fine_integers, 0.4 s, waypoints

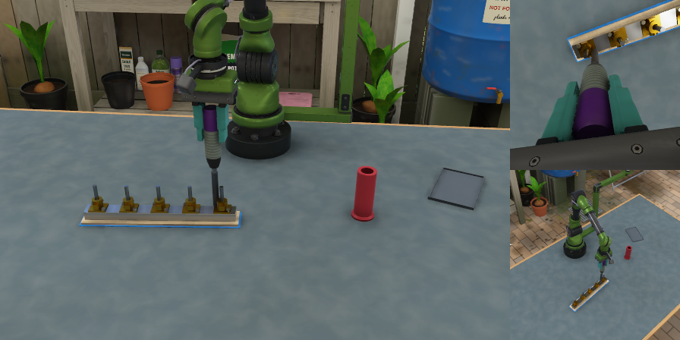R 339 -50 194, -1 0 -100, -7 -100 0, 31. Camera 1293 145 668, -86 -10 -50, -11 99 -1
33947,-4997,19430,-31365,1172,84,3143

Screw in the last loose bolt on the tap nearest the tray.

35407,-5119,21323,-31406,1188,-3,0
